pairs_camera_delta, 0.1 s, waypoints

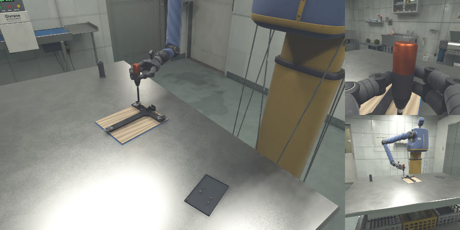R -184 -206 1206, -48 54 -69, -88 -27 39, 26, tips 0 -25 176, 15 23 178, -15 23 177. Base. Camera 669, 0 -84 -54

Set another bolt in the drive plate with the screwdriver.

position x=+1 y=+0 z=+0 rotation rx=+0.1 ry=+0.0 rz=+0.0 grip=-14 thumb thumb_x=+0 thumb_y=+19 thumb_z=-7 index index_x=+0 index_y=-15 index_z=-5 middle middle_x=+0 middle_y=-15 middle_z=-6 | base forward=+0 left=+0 turn_left=+0.0
